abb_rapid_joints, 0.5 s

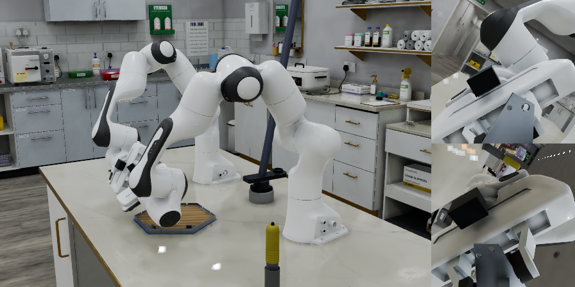R joints -22 33 43 130 98 64 -101, 517 -12 191, 2 100 0, -51 1 86, 30. L joints -5 35 22 127 103 86 -133, 518 16 183, 1 -98 22, -85 10 51, 37. Camera 1062 1658 707, -45 -86 -23, -89 46 -2
T_ROB_R: MoveAbsJ [-22.2,33.1,42.6,129.8,97.6,64.0,-101.1], vmax, fine, tool0;
T_ROB_R: g_MoveTo 29.7;
T_ROB_L: MoveAbsJ [-5.1,35.4,21.6,127.2,103.1,86.3,-132.5], vmax, fine, tool0;
T_ROB_L: g_MoveTo 37.4;

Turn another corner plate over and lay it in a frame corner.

T_ROB_R: MoveAbsJ [-22.2,33.1,42.6,129.9,97.8,64.0,-101.2], vmax, fine, tool0;
T_ROB_R: g_MoveTo 0.0;
T_ROB_L: MoveAbsJ [-5.0,35.5,21.7,127.1,103.1,86.3,-132.6], vmax, fine, tool0;
T_ROB_L: g_MoveTo 34.7;
